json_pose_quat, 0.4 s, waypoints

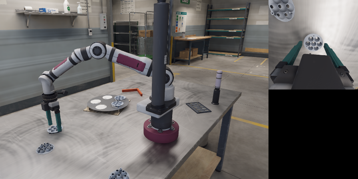R 420 321 30, 0 0 -100, 100 0 0, 80. Camera -425 704 510, 61 -72 -33, -77 -64 -1
{"arm": {"position": [0.420, 0.321, 0.030], "rotation": [0.001, -0.707, -0.707, -0.001], "gripper": 0.080}}

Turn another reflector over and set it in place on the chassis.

{"arm": {"position": [0.420, 0.321, 0.018], "gripper": 0.070}}
